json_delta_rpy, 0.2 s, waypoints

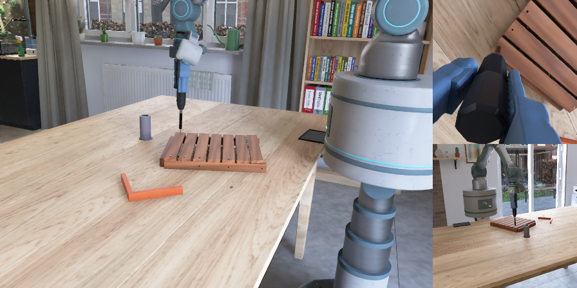R 642 66 195, 3 3 -100, -71 71 0, 29. Base. Camera 65 1122 405, 37 -87 -32, -92 -40 3

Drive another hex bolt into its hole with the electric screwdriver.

{"arm": {"position": {"x": 0.3, "y": -0.2, "z": -0.3}, "rotation": {"roll": -0.3, "pitch": 0.0, "yaw": -0.2}, "grip": 0.00}, "base": {"forward": 0.0, "left": -0.1, "turn_left": 0.0}}
